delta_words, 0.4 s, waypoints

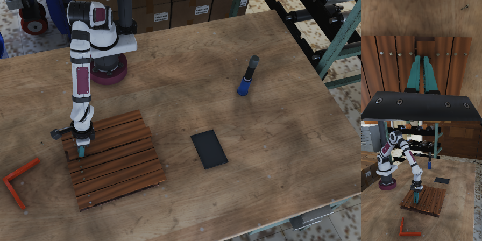R -257 1158 567, -16 99 -5, -30 0 95, 7. Camera 1210, 7 85 52, 100 -8 0

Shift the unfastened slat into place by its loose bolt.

R right 0 tipaway 0 close 6
